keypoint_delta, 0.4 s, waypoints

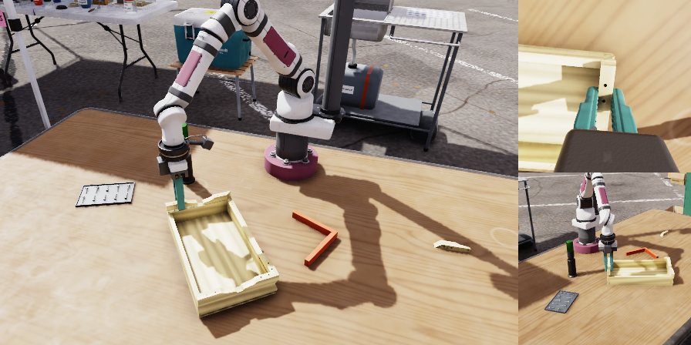R -187 618 774, 0 100 -1, -38 1 92, 13. Camera 688, 1 56 83, 100 -2 0

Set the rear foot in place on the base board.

R500503500496500513506499488
